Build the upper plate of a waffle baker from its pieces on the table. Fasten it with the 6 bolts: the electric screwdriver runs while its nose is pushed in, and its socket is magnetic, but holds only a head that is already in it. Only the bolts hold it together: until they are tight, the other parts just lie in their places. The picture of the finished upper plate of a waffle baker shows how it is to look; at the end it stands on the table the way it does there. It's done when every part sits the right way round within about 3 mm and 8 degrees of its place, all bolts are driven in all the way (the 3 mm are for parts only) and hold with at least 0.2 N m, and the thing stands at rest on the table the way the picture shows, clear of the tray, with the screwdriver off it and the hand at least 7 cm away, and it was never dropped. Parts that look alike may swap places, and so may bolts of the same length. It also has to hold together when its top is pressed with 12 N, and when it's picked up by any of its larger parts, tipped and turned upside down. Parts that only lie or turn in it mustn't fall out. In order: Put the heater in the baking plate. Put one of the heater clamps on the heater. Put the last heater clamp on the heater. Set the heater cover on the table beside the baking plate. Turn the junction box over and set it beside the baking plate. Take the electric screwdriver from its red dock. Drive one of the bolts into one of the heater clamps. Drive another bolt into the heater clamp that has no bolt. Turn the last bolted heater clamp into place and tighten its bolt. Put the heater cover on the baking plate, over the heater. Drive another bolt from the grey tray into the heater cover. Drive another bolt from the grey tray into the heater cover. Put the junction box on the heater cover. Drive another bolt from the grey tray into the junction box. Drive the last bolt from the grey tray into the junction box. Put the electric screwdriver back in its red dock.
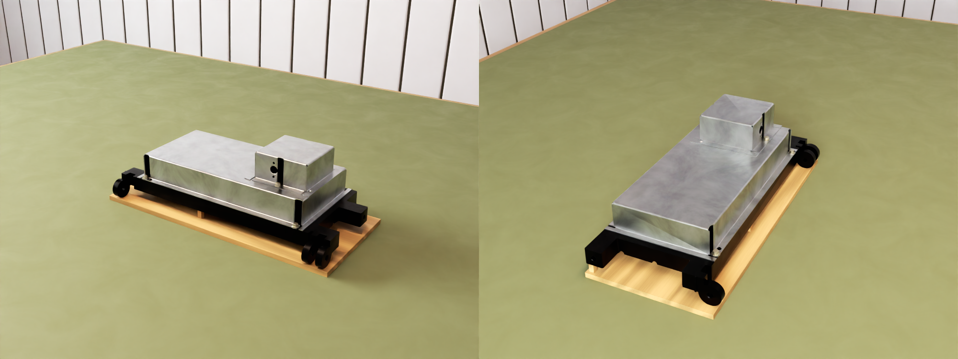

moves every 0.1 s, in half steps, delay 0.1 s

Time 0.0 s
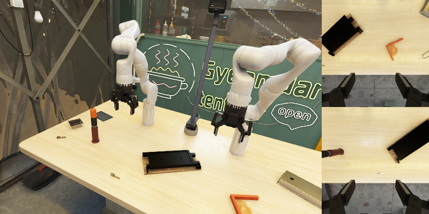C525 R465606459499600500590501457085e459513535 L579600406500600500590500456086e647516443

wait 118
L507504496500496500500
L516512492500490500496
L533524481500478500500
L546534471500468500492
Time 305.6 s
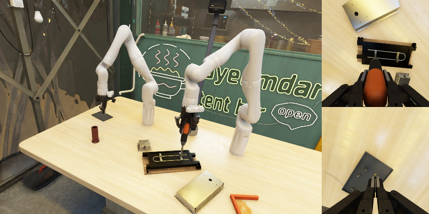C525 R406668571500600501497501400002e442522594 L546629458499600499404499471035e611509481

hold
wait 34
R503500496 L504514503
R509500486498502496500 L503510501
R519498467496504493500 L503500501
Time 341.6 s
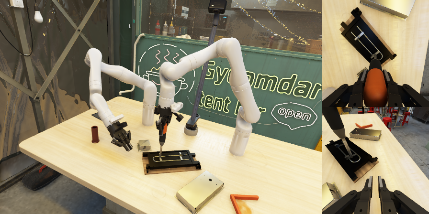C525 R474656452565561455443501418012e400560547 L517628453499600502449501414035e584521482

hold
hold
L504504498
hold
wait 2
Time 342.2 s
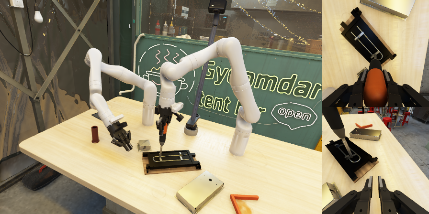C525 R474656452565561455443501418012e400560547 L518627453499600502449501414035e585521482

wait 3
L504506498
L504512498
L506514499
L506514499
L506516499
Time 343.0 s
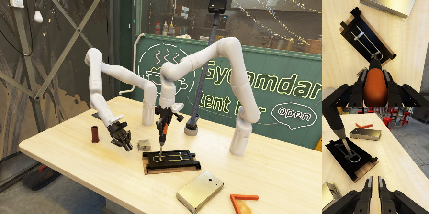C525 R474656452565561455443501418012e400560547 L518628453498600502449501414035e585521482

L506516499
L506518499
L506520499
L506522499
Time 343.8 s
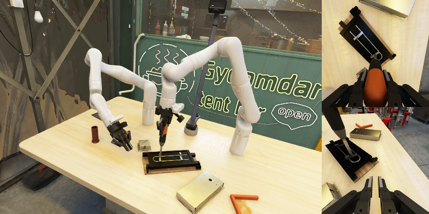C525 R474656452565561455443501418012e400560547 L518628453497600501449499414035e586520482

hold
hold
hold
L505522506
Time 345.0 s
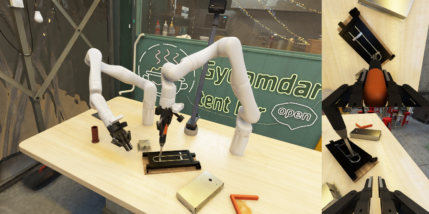C525 R474656452565561455443501418012e400560547 L518628452498600499449498414035e585520483

hold
hold
L505522506
hold
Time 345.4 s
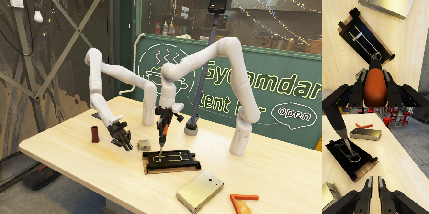C525 R474656452565561455443501418012e400560547 L518628452498600499449498414035e585520483

L505520506
hold
hold
hold
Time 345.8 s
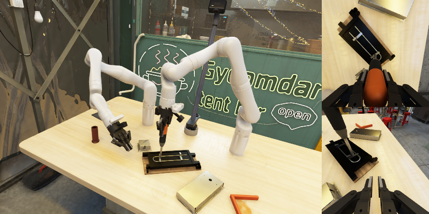C525 R474656452565561455443501418012e400560547 L518628452498600499449498414035e585520483

L504518507
hold
L505518506
hold
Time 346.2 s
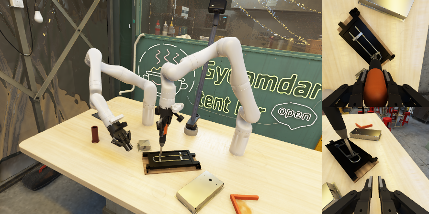C525 R474656452565561455443501418012e400560547 L518628452498600499449498414035e585521483

L505520504
hold
L505520506
hold
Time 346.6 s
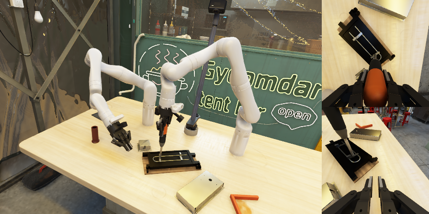C525 R474656452565561455443501418012e400560547 L518628452498600500449499414035e585521483

hold
hold
hold
hold
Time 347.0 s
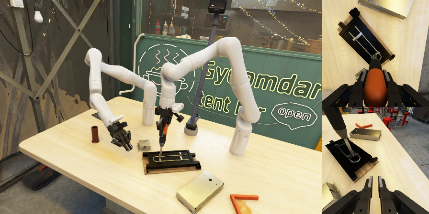C525 R474656452565561455443501418012e400560547 L518628452498600500449499414035e585521483

hold
L505518506
hold
hold
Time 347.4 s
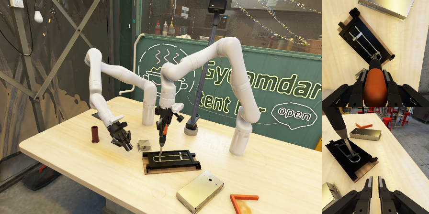C525 R474656452565561455443501418012e400560547 L518628452498600499449498414035e585520483

hold
hold
L505520506
hold
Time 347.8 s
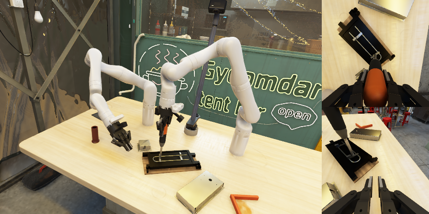C525 R474656452565561455443501418012e400560547 L518628452498600499449499414035e585521483

hold
hold
hold
hold
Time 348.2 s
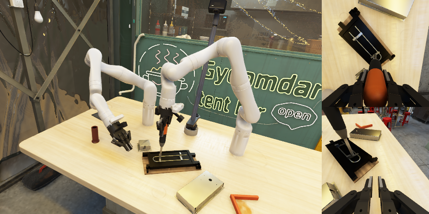C525 R474656452565561455443501418012e400560547 L518628452498600500449498414035e585520483

hold
hold
hold
hold
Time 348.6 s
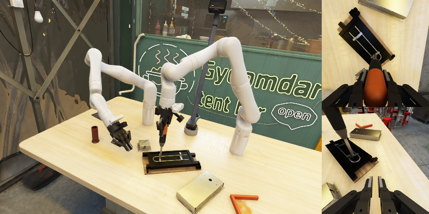C525 R474656452565561455443501418012e400560547 L518628452498600499449498414035e585520483

hold
hold
hold
hold
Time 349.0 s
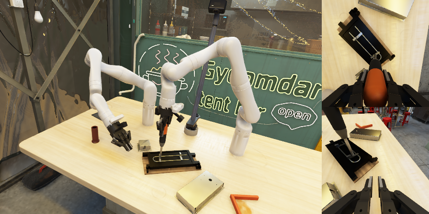C525 R474656452565561455443501418012e400560547 L518628452498600499449498414035e585520483

hold
hold
hold
L503518505
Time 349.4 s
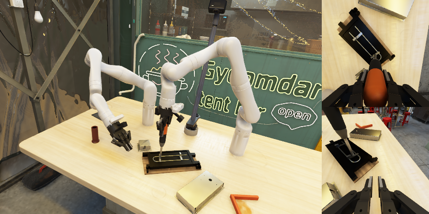C525 R474656452565561455443501418012e400560547 L518628452498600499449498414035e585520483

L503514505
L503512505
L503508505
L503504505
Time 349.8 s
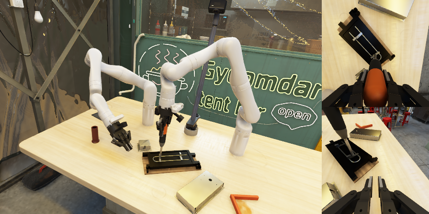C525 R474656452565561455443501418012e400560547 L518628452498600499449499414035e585521483

L503504505
L503504505
L503504505
hold
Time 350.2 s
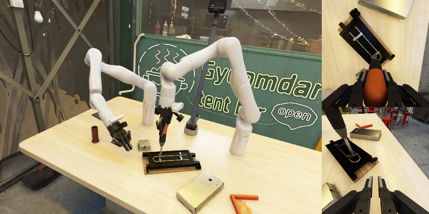C525 R474656452565561455443501418012e400560547 L518628452499600499449499414035e585521483

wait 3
L505508504
L505512506
L505516506
L505516506
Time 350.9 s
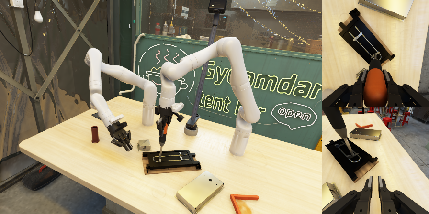C525 R474656452565561455443501418012e400560547 L518628452498600499449499414035e585520483

L505518506
L505518506
hold
L506520508
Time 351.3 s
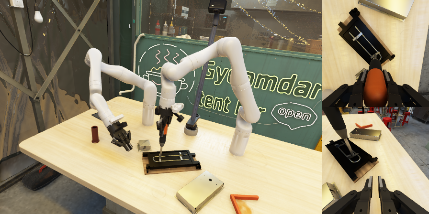C525 R474656452565561455443501418012e400560547 L518628452498600499449498414035e585520483

L506522508
hold
L505522506
hold
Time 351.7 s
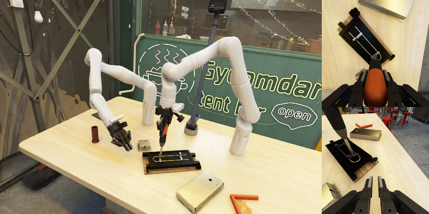C525 R474656452565561455443501418012e400560547 L518628452497600499449498414035e586520483

hold
hold
hold
hold
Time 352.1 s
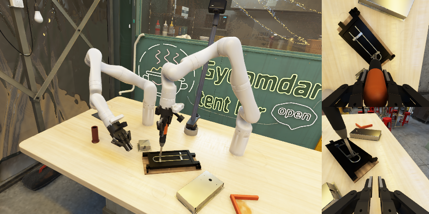C525 R474656452565561455443501418012e400560547 L518628452498600499449498414035e586520483

hold
hold
hold
hold
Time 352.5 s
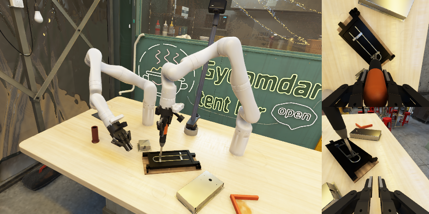C525 R474656452565561455443501418012e400560547 L518628452498600499449498414035e586520483

hold
hold
L505524506
hold
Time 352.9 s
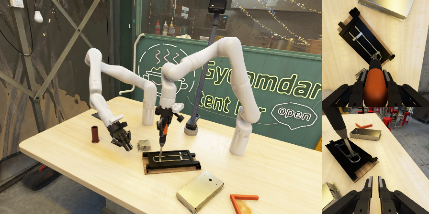C525 R474656452565561455443501418012e400560547 L518628452498600499449498414035e586520483

hold
hold
hold
hold
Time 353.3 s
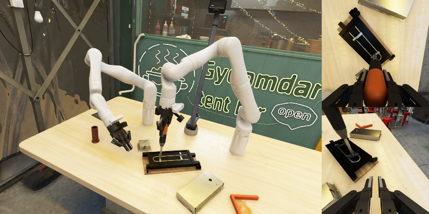C525 R474656452565561455443501418012e400560547 L518628452498600499449498414035e585520483

hold
hold
hold
hold
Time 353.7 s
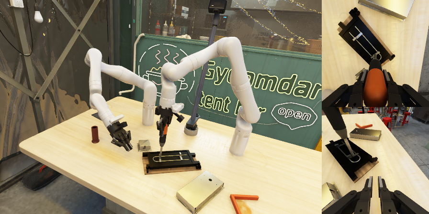C525 R474656452565561455443501418012e400560547 L518628452498600499449498414035e585520483

L507524505
hold
hold
hold
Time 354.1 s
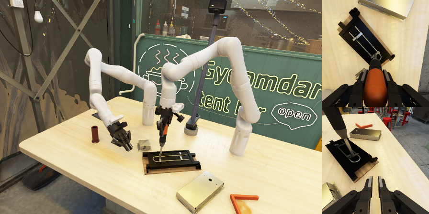C525 R474656452565561455443501418012e400560547 L518628452497600499449498414035e586520483

hold
L505522506
L505520506
L505514506
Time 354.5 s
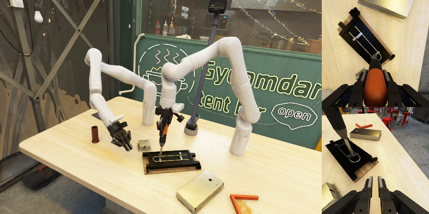C525 R474656452565561455443501418012e400560547 L518628452498600500449498414035e586520483

L505510506
L504504507
L502498508
L502496508
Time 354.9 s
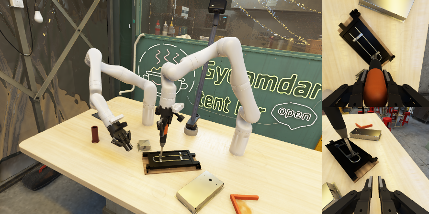C525 R474656452565561455443501418012e400560547 L518628452499600499449498414035e585520483

L502498508
L501496506
L498496505
hold
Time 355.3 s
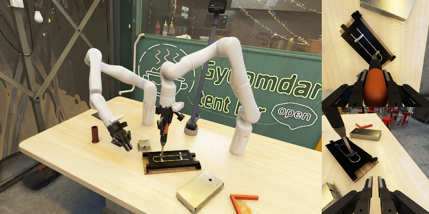C525 R474656452565561455443501418012e400560547 L519627453501600499449500414035e585521483

hold
hold
hold
hold
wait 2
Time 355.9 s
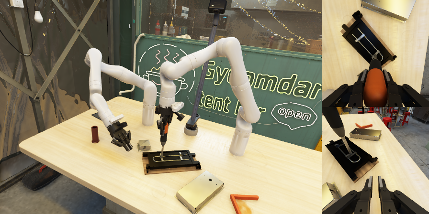C525 R474656452565561455443501418012e400560547 L519627453501600500449501414035e585521483

hold
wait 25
L498496501
L497494499
hold
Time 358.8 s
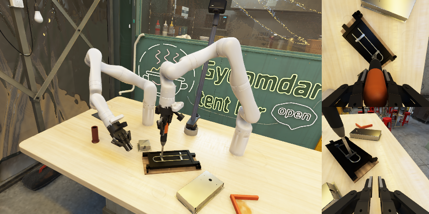C525 R474656452565561455443501418012e400560547 L519627453501600501449501414035e585521483

L495494498
L493492499
L493490499
L493488499
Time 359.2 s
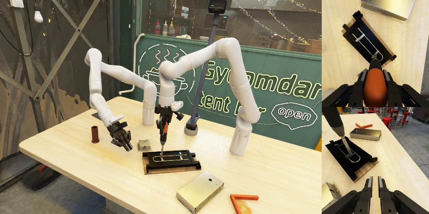C525 R474656452565561455443501418012e400560547 L518626453502600501449502414035e584521482

L497492499
L500494500
hold
hold
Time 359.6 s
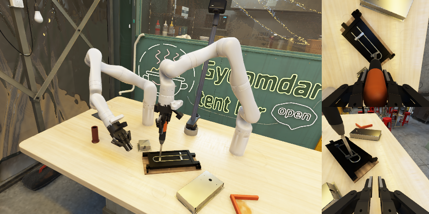C525 R474656452565561455443501418012e400560547 L517625453500600500449500414035e585521483

hold
L500498500
hold
hold
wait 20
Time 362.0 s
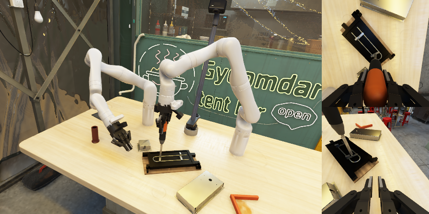C525 R474656452565561455443501418012e400560547 L517625453500600500449500414035e585521483

hold
hold
hold
hold
hold
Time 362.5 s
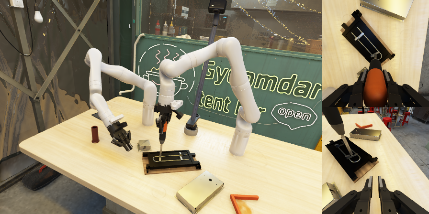C525 R474656452565561455443501418012e400560547 L517625453500600500449500414035e585521483

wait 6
L503498501
hold
hold
hold
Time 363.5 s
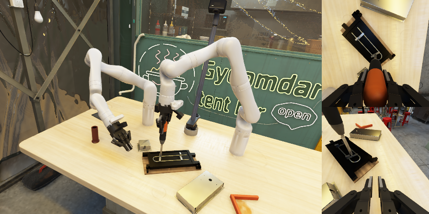C525 R474656452565561455443501418012e400560547 L517625453500600500449500414035e585521483

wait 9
L500500500
L499502498
L499504498
L500504500
L500504500
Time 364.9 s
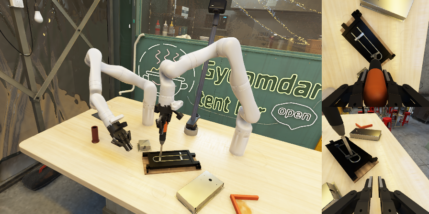C525 R474656452565561455443501418012e400560547 L517626452500600500449500414035e585521483

L500506500
L500508500
L500510500
L500500500
hold
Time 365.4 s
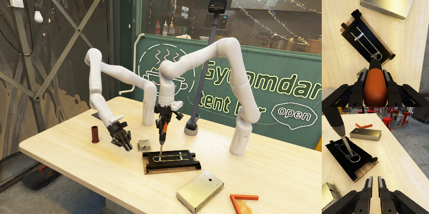C525 R474656452565561455443501418012e400560547 L517626452500600500449500414035e584521482

hold
hold
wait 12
L499502498
L501504497
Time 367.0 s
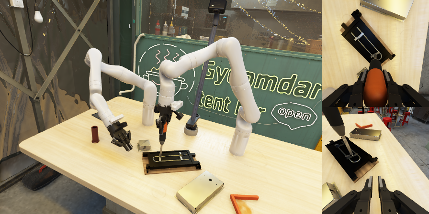C525 R474656452565561455443501418012e400560547 L517626452500600500449500414035e584521483

hold
L504502500
L503502501
hold
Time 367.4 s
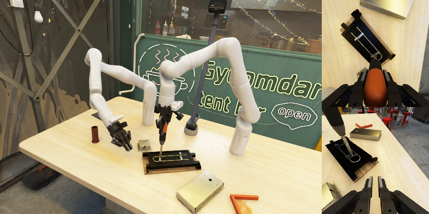C525 R474656452565561455443501418012e400560547 L517626452500600501449501414035e585521482

L501504502
L500504504
L499502503
hold
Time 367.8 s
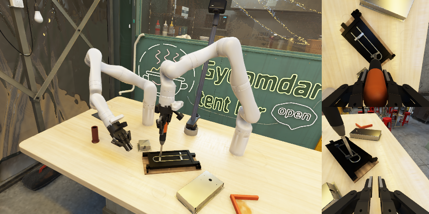C525 R474656452565561455443501418012e400560547 L518626453499600500449500414035e585521483

L498504501
L497502499
L499502498
hold
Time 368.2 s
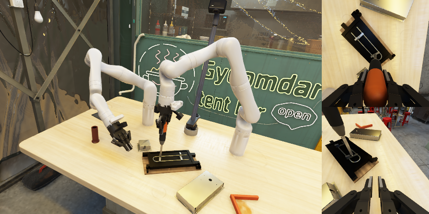C525 R474656452565561455443501418012e400560547 L517626453500600500449500414035e584521483

hold
hold
hold
hold
hold
L500504500
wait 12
L500504500
L500506500
L500508500
